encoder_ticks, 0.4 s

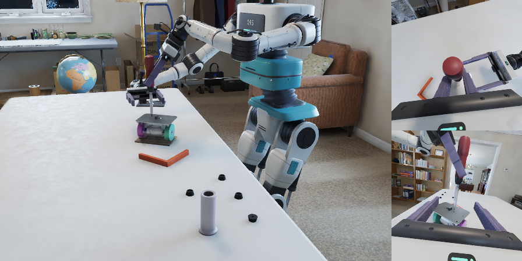R joints 44 19 -36 40 131 -79 76, 580 -59 149, 9 100 1, 100 -9 0, 112. L joints 83 16 -78 93 54 -82 59, 589 -8 242, 55 -15 -82, -26 -97 0, 30. Torso joints 373. Base. Camera 981 1400 572, -36 -87 -34, -92 39 0
2551,2269,1641,2505,3538,1149,2911,112,2990,2235,1161,3101,2658,1110,2722,30,373,0,0,2048

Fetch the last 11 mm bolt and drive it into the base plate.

2551,2269,1642,2507,3539,1150,2911,112,2984,2236,1158,3104,2651,1114,2725,20,373,0,0,2048
